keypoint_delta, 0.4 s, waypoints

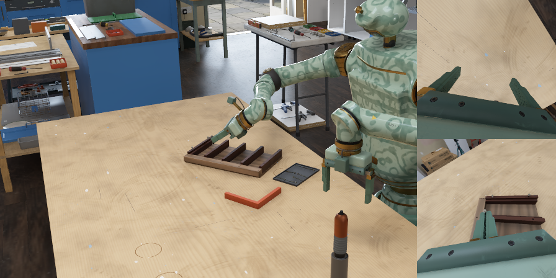R -18 741 1823, -79 57 23, 28 1 96, 2. L 329 696 1282, 0 100 0, 76 0 -65, 110. Base. Camera 1598, -2 38 93, 100 6 0

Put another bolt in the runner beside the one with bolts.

R486528507499497505496497496 L500500500504500497497500503 B500500500
